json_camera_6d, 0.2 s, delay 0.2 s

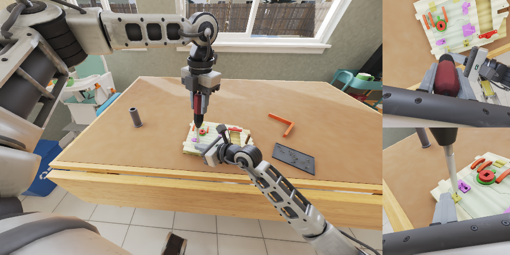R 28 79 524, -64 -4 76, 68 -50 55, 0. L 26 -67 430, 1 74 67, 71 46 -52, 34. Base. Head 20 42. Camera 458, 0 -74 -67
{"right": {"position": [0.028, 0.079, 0.524], "rotation": [-0.360, -0.867, -0.344, 0.675, -0.497, 0.545], "gripper": 0.000}, "left": {"position": [0.026, -0.067, 0.430], "rotation": [0.700, -0.485, 0.524, 0.714, 0.465, -0.523], "gripper": 0.034}, "base": [0.000, 0.000, 0.000], "head": [0.342, 0.732]}

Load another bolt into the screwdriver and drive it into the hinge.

{"right": {"position": [0.025, 0.084, 0.532], "rotation": [-0.359, -0.867, -0.346, 0.676, -0.497, 0.544], "gripper": 0.000}, "left": {"position": [0.026, -0.063, 0.434], "rotation": [0.700, -0.486, 0.524, 0.714, 0.465, -0.523], "gripper": 0.000}, "base": [0.000, 0.000, 0.000], "head": [0.342, 0.732]}
